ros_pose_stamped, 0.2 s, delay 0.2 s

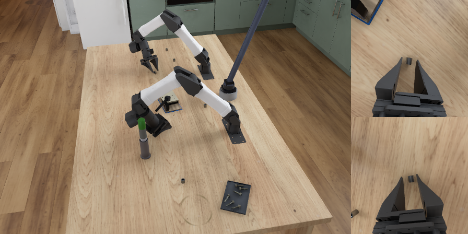R 376 -347 27, -20 46 -86, 92 38 -2, 34. L 375 221 24, -41 -25 -88, -51 86 -1, 34. Camera 510 1535 1064, -11 -79 -60, -99 16 -4
right_pose: {position: {x: 0.3764, y: -0.3467, z: 0.0273}, orientation: {x: -0.538, y: -0.802, z: -0.138, w: 0.221}}
right_gripper: {position: 0.0336}
left_pose: {position: {x: 0.3751, y: 0.2212, z: 0.0244}, orientation: {x: 0.252, y: -0.935, z: 0.071, w: 0.238}}
left_gripper: {position: 0.0344}

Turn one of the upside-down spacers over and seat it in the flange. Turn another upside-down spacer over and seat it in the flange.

right_pose: {position: {x: 0.3770, y: -0.3444, z: 0.0460}, orientation: {x: -0.528, y: -0.833, z: -0.050, w: 0.158}}
left_pose: {position: {x: 0.3730, y: 0.2204, z: 0.0461}, orientation: {x: 0.232, y: -0.962, z: 0.027, w: 0.145}}
